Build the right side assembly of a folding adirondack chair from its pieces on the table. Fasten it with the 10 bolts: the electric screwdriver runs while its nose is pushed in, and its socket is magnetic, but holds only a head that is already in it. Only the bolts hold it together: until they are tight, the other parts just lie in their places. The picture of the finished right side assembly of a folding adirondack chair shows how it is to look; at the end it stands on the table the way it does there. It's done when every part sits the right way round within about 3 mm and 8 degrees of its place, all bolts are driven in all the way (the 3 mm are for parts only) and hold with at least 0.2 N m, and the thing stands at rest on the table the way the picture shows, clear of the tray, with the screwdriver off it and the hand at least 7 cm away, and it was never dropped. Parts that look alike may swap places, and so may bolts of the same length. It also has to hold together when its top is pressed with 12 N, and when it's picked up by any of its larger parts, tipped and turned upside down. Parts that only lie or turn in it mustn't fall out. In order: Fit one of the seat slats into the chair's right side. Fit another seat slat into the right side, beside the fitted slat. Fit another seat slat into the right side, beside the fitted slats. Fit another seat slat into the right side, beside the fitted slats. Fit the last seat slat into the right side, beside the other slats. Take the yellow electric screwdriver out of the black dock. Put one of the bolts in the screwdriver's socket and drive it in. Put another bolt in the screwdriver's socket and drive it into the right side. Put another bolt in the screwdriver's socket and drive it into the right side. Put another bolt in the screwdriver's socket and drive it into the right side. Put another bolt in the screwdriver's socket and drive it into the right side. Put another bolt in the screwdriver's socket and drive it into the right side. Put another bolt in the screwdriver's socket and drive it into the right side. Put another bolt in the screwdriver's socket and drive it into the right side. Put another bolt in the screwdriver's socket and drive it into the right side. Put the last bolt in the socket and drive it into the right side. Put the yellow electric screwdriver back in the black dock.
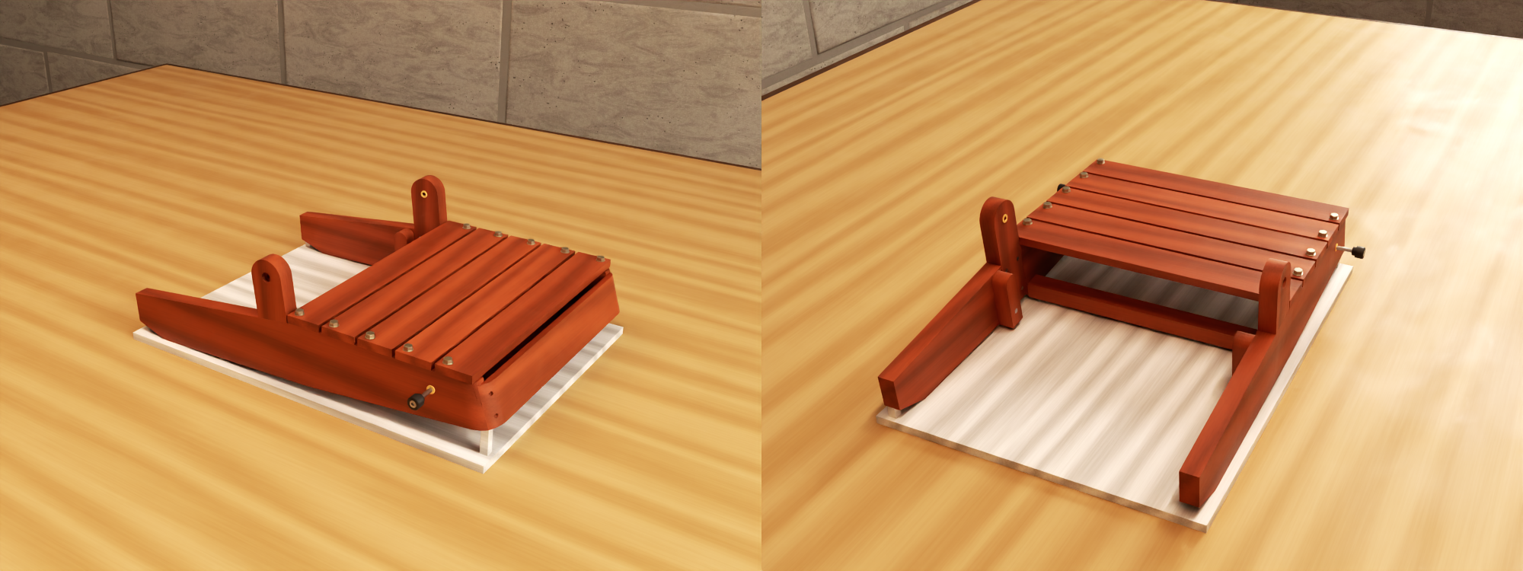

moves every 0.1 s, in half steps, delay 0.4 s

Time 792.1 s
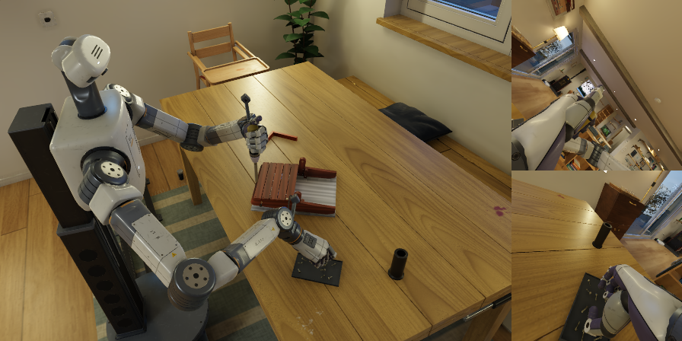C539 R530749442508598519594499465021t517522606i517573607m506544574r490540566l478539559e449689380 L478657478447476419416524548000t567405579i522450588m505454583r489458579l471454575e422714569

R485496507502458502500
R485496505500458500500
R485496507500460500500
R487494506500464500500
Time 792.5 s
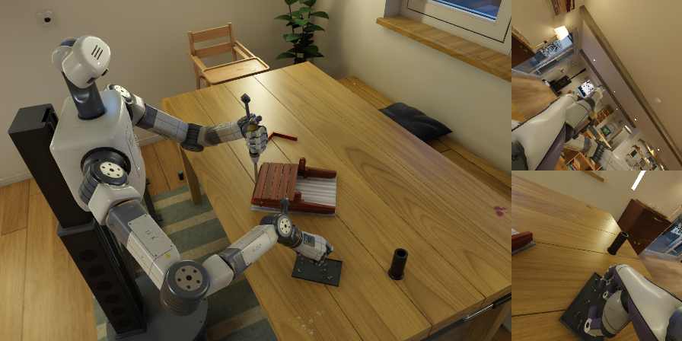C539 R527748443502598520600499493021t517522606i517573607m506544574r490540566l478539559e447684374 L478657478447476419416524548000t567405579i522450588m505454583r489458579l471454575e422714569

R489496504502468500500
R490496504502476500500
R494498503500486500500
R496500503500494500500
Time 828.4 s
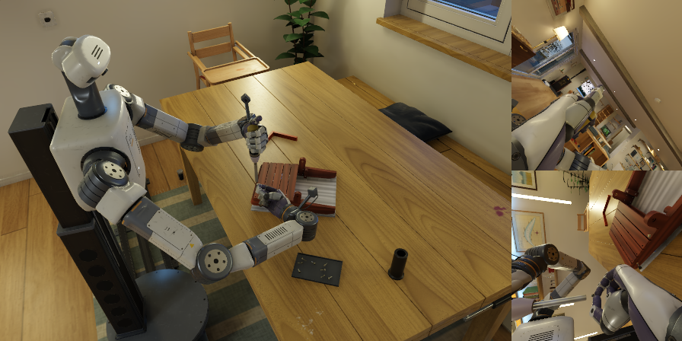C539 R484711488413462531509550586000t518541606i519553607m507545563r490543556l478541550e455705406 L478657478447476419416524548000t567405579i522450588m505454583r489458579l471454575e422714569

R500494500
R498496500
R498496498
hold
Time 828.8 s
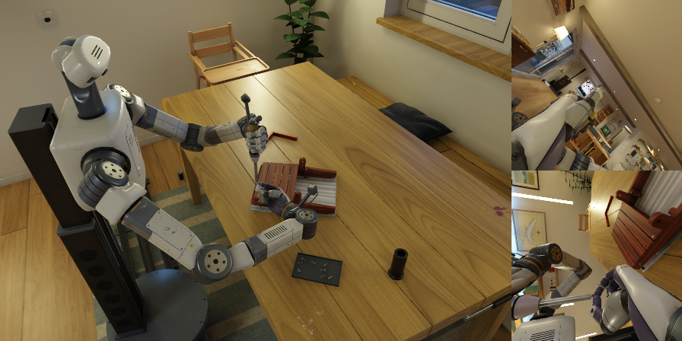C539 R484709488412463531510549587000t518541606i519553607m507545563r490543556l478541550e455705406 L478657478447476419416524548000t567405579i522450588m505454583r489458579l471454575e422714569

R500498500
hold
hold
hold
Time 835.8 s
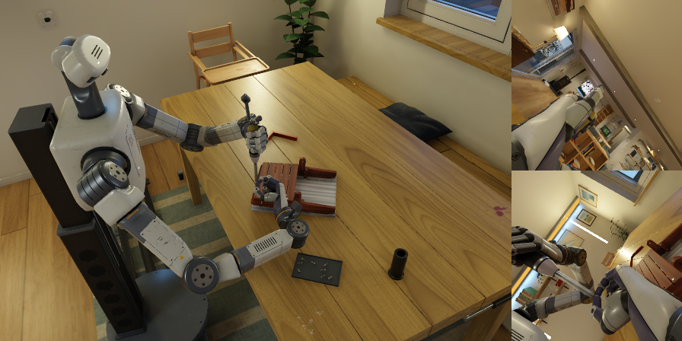C539 R484709489412478542544493589000t518541606i519553607m507545563r490543556l478541550e445716407 L478657478447476419416524548000t567405579i522450587m505455583r489458579l471454575e422714569

R500500500t500491501i499509500m500499505r500499502l500500503
Ri499507500m500499506r500498506l500499503
Rm500500506r500498504l501498506
Rm500500506r500498506l501499503
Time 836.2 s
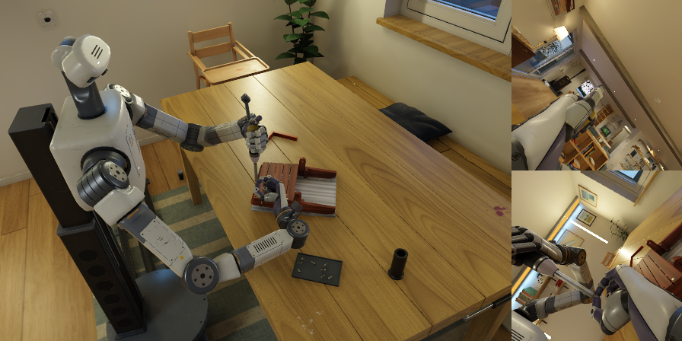C539 R484709489412478542544493589000t518539606i519555607m507545563r490543556l478541550e445716407 L478657478447476419416524548000t567405579i522450587m505455583r489458579l471454575e422714569

Rm500499505r500499505l501498503
Rr500499505l501499503
R504502497r500500502
R507504495m500500501r500500501
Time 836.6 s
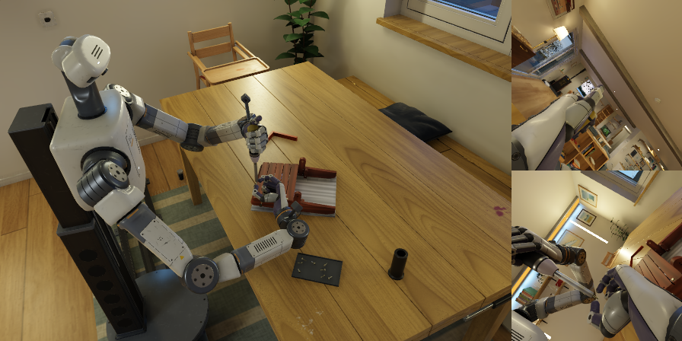C539 R484709489412478542544493589007t518531607i518563607m507545569r490541560l478540555e445716407 L478657478447476419416524548000t567405579i522450587m505455583r489458579l471454575e422714569

R515508493l500500501
R521510492
R529512493497500496500
R534514494493502493500
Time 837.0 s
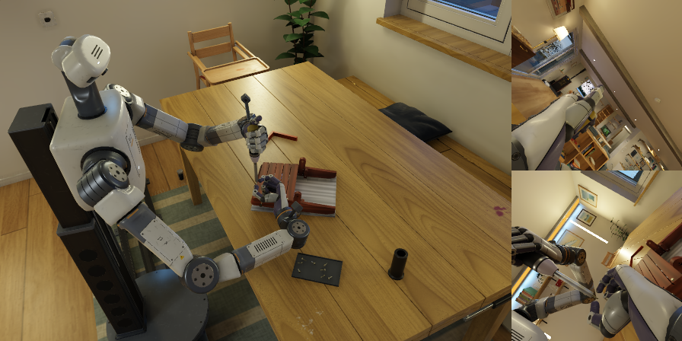C539 R484709489412478542544493589007t518531607i518563607m507543573r490540565l479539558e445716407 L478657478447476419416524548000t567405579i522450587m505455583r489458579l471454575e422714569

R533516505486506488500 L503502508500498500500
R529516513481508483500 L511506518500496498500
R524514522476510478500 L522512537502490498500
R523514529474512476500 L534516555502486498500
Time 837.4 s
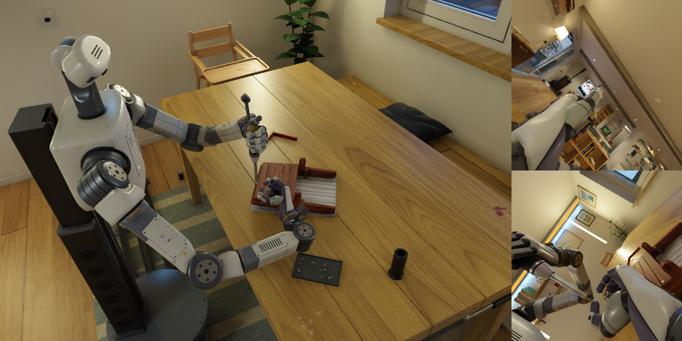C539 R489711487412479542544493589007t518531607i518563607m507543574r490540566l479539559e448715409 L478657478447476419416524548000t567405579i522450587m505455583r489458579l471454575e422714569

R522512533471512474500 L545524576500480498500
R520512535469512475500 L552530589500478498500
R520512535469514473500 L556534594500474498500
R520514533471514474500 L556532592500474498500
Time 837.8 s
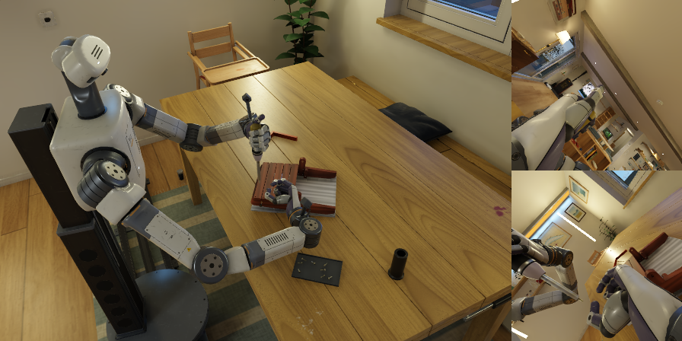C539 R495715490413496549549500587007t518531607i518563607m507543574r490540566l479539559e452711411 L481659482450476417414525544000t567405579i522450587m505455583r489458579l471454575e421715570

R520514533471512474500e516474489 L556536590499474496500e483504519
R520514535471512474500 L554534592499476496500
R520512537471512472500 L554534594500476498500
R518514535471514472500 L554532594500474498500
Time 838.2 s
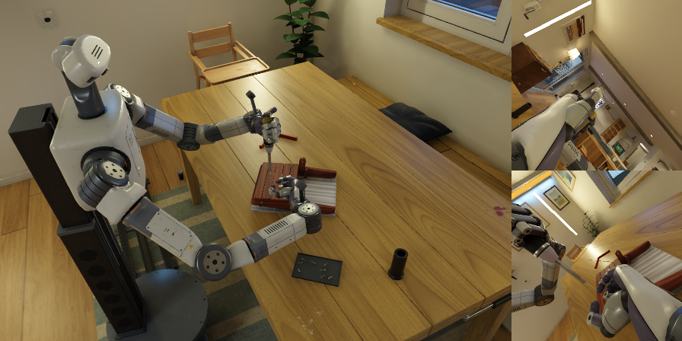C539 R499719498419522554557508582007t518531607i518563607m507543574r490540566l479539559e455707409 L492665499464476410408526530000t567405579i522450587m505455583r489458579l471454575e416716574

R518514533469514473500 L554536594500474498500
R518514533469514475500 L552538593500474498500
R518514533471512474500 L549538585502478498500
R516516536471512474500 L545536574502480498500
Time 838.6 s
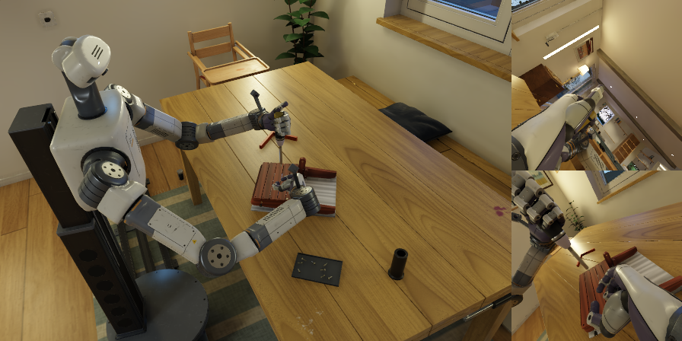C539 R504723505429546554565512575007t518531607i518563607m507543574r490540566l479539559e459702408 L504672518479476405405527514000t567405579i522450587m505455583r489458579l471454575e414717577

R516516536471512472500 L536536555500484498500
R519516537471512472500 L524538536500488500500
R517516538471512474500 L513532516e504498497
R517518538471514474500 L505524505
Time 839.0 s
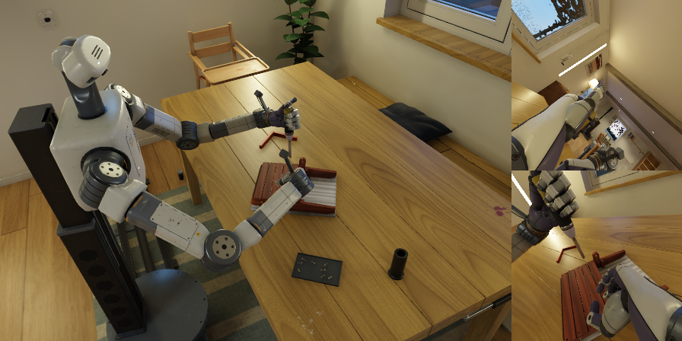C539 R508727511444568548574514566007t518531607i518563607m507543574r490540566l479539559e462697410 L514680536495475403404529498000t567405579i522450587m505455583r489458579l471454575e414717578

R517518540471514474500 L500514500
R519518539469512473500 L500508498
R519516537469512473500 L500504498
R519516537471512472500
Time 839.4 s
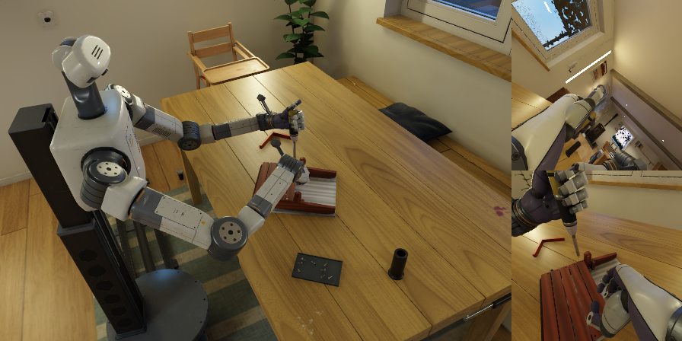C539 R512731518461585537581513557007t518531607i518563607m507543574r490540566l479539559e467692415 L519687542502475403405529491000t567405579i522450587m505455583r489458579l471454575e415716576

R519518537471512474500 L500500500
R519522537472512476500e506482574 L500500500
R516522532476510480500
R510524523481508483500
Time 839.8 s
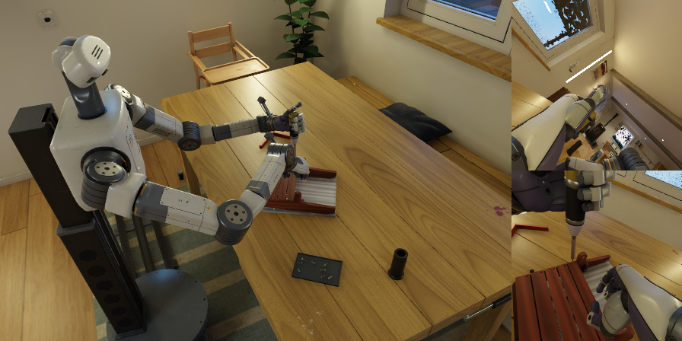C539 R517735525480596521588508547007t518531607i518563607m507543574r490540566l479539559e470688426 L519689542502475403405529491000t567405579i522450587m505455583r489458579l471454575e416716576

R506524513488506488500
R501524508
R501518504497500496500
R500512502
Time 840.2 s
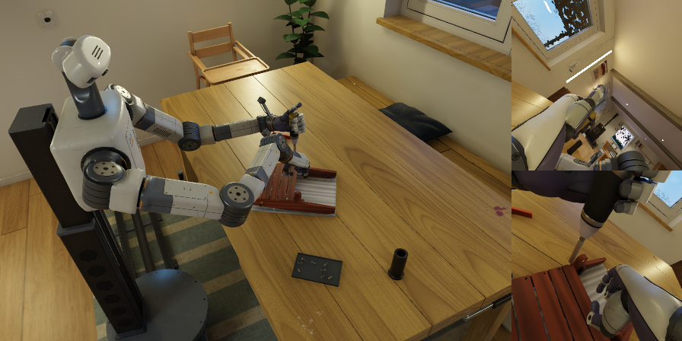C539 R521739532496600504592502540007t518531607i518563607m507543574r490540566l479539559e471685440 L520690542502475403405529491000t567405579i522450587m505455583r489458579l471454575e416717576

hold
hold
hold
hold
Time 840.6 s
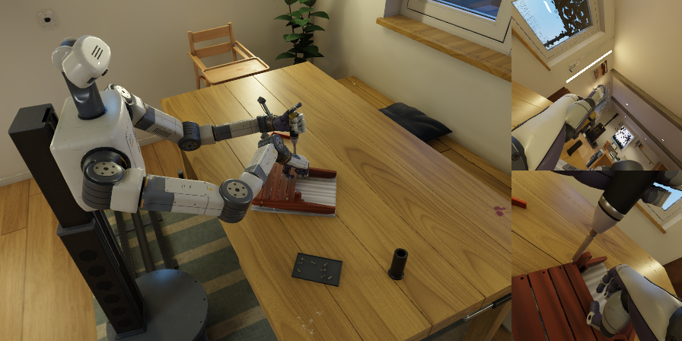C539 R522744533500600500592500538007t518531607i518563607m507543574r490540566l479539559e470687445 L520689542502475403405529491000t567405579i522450587m505455583r489458579l471454575e416716576

hold
hold
hold
hold
hold
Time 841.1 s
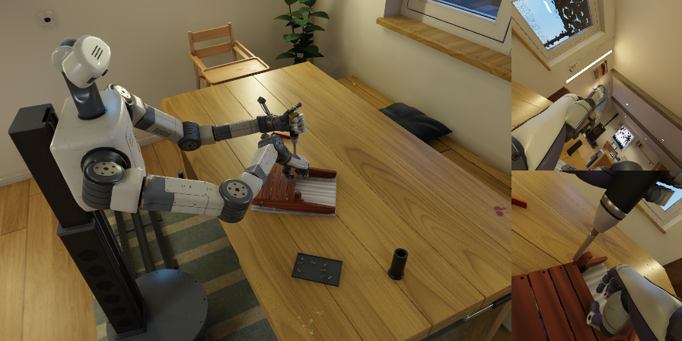C539 R522744533500600500592500538007t518531607i518563607m507543574r490540566l479539559e470687446 L520689542502475403405529491000t567405579i522450587m505455583r489458579l471454575e416716576

hold
hold
hold
hold
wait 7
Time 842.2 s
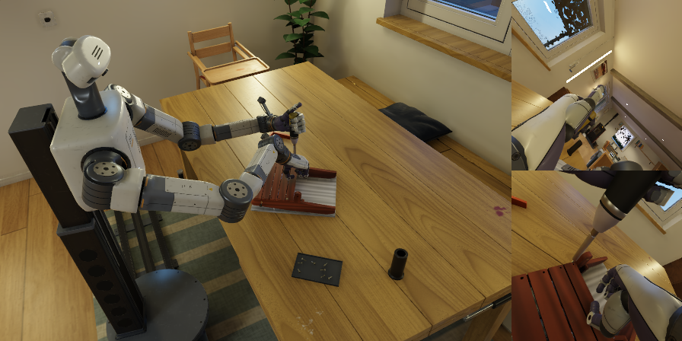C539 R522744533500600500592500538007t518531607i518563607m507543574r490540566l479539559e470687445 L520689542502475403405529491000t567405579i522450587m505455583r489458579l471454575e416716576

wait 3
L500500498
L502502498
L506506497
L506506497
L504506497
L502504498
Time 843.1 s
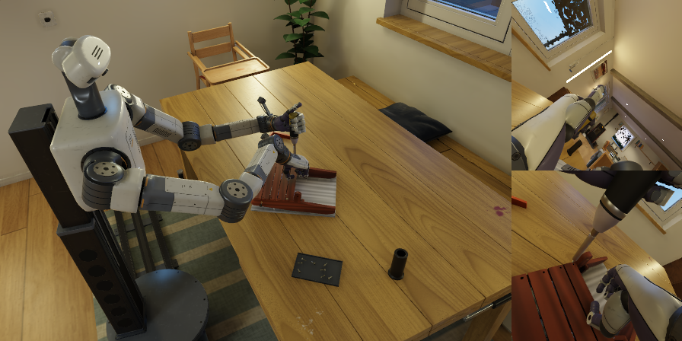C539 R522744533500600500592500538007t518531607i518563607m507543574r490540566l479539559e470687445 L520690542502475403405529491000t567405579i522450587m505455583r489458579l471454575e416716576

hold
hold
hold
hold
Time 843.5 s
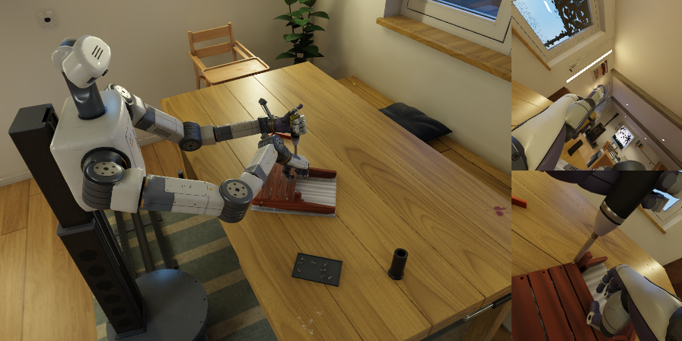C539 R522744533500600500592500538007t518531607i518563607m507543574r490540566l479539559e470687446 L521691542502475403405529491000t567405579i522450587m505455583r489458579l471454575e417716575

L500500500
hold
hold
hold
L500500500
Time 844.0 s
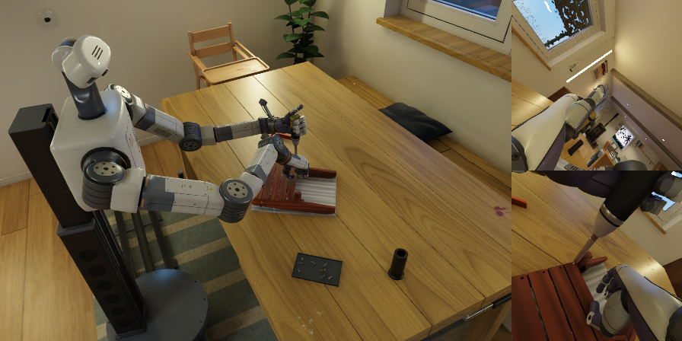C539 R522744533500600500592500538007t518531607i518563607m507543574r490540566l479539559e470687446 L521691542502475403405529491000t567405579i522450587m505455583r489458579l471454575e417716574

L502502502
L504504501
L502504500
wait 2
R500500500
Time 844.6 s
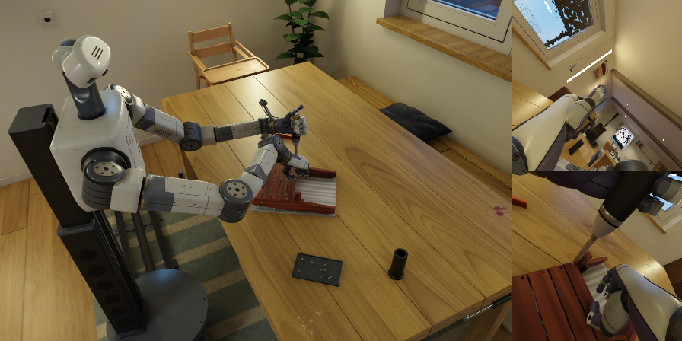C539 R522744533500600500592500538007t518531607i518563607m507543574r490540566l479539559e470687446 L521692542502475403405529491000t567405579i522450587m505455583r489458579l471454575e417716574

hold
hold
R500500500
hold
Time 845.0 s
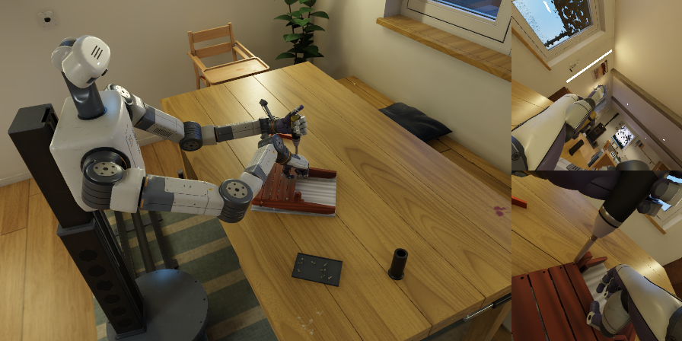C539 R522744533500600500592500538007t518531607i518563607m507543574r490540566l479539559e470687445 L521692542501475403405529491000t567405579i522450587m505455583r489458579l471454575e418716574

hold
hold
hold
hold
L498500500
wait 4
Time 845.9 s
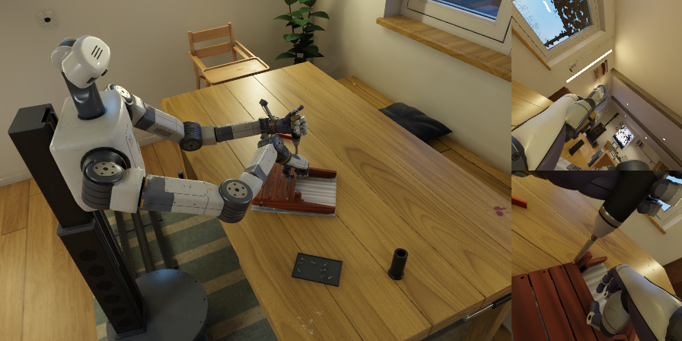C539 R522744533500600500592500538007t518531607i518563607m507543574r490540566l479539559e470687445 L521692542501476403405529491000t567405579i522450587m505455583r489458579l471454575e418716574

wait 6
L500498500
hold
L500498498
hold
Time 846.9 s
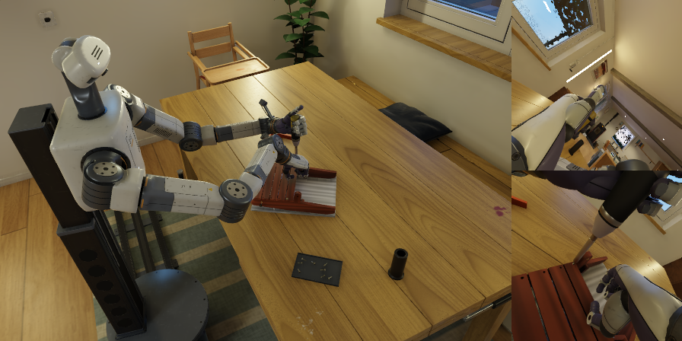C539 R522744533500600500592500538007t518531607i518563607m507543574r490540566l479539559e470687445 L521692542501476403405529491000t567405579i522450587m505455583r489458579l471454575e417716574

hold
L500498498
hold
L500498498
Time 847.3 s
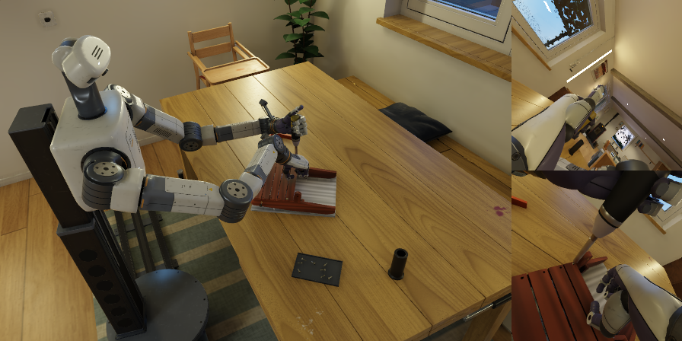C539 R522744533500600500592500538007t518531607i518563607m507543574r490540566l479539559e470687445 L521692542502475403405529491000t567405579i522450587m505455583r489458579l471454575e417716574

L500498498
hold
L500500500
L500502502
hold
L500504502
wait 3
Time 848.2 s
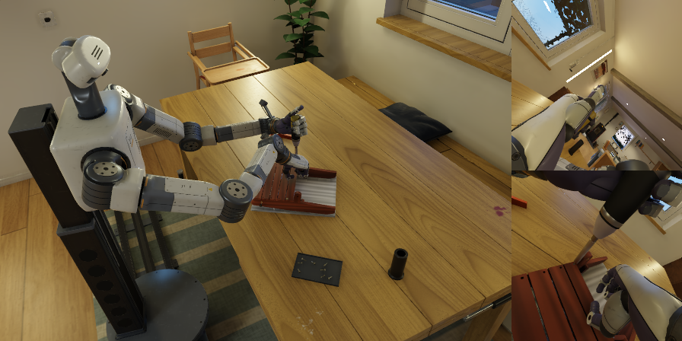C539 R522744533500600500592500538007t518531607i518563607m507543574r490540566l479539559e470687445 L521692541501475403405529491000t567405579i522450587m505455583r489458579l471454575e417716574

hold
hold
hold
L500502502
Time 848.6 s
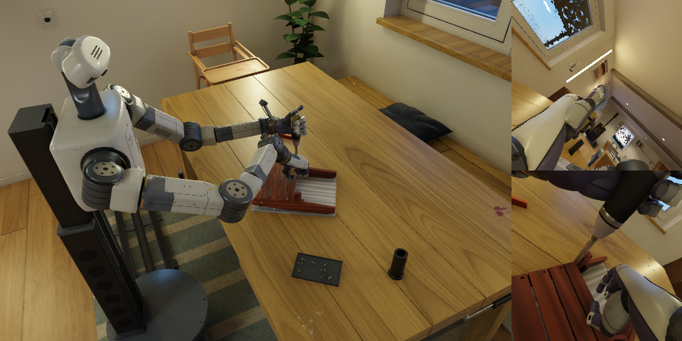C539 R522744533500600500592500538007t518531607i518563607m507543574r490540566l479539559e470687445 L521692541501475403405529491000t567405579i522450587m505455583r489458579l471454575e417716574

L500498502
L500496502
L500492502
L498490502
L498490502
L500492500
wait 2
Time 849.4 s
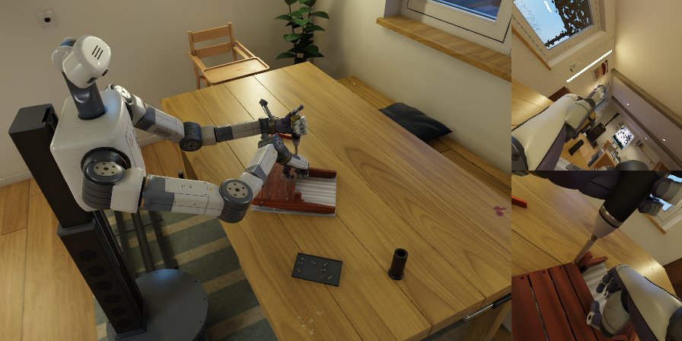C539 R522744533500600500592500538007t518531607i518563607m507543574r490540566l479539559e470687445 L521692542502475403405529491000t567405579i522450587m505455583r489458579l471454575e417716574

hold
hold
hold
hold
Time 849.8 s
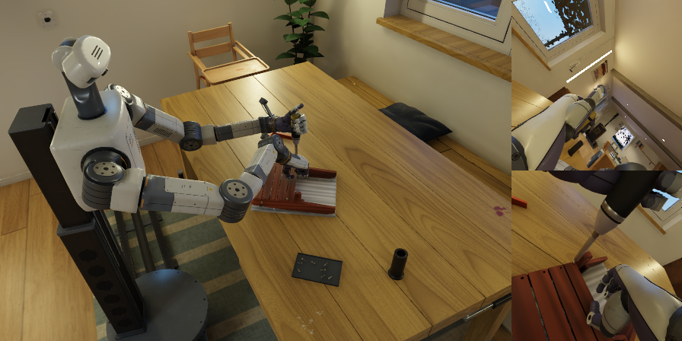C539 R522744533500600500592500538007t518531607i518563607m507543574r490540566l479539559e470687445 L521691542502475403405529491000t567405579i522450587m505455583r489458579l471454575e417716574

hold
hold
hold
hold
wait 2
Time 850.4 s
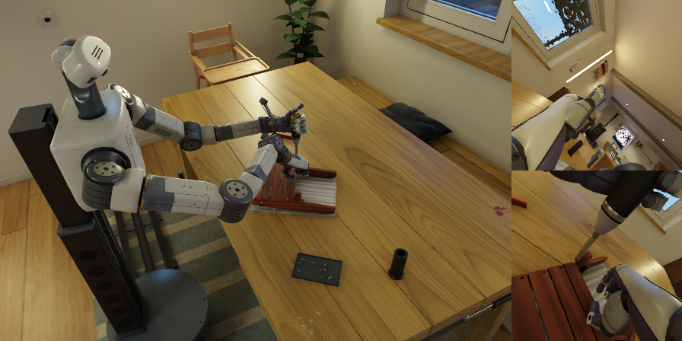C539 R522744533500600500592500538007t518531607i518563607m507543574r490540566l479539559e470687445 L521691542502475403405529491000t567405579i522450587m505455583r489458579l471454575e417716574

hold
hold
hold
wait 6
L498500498
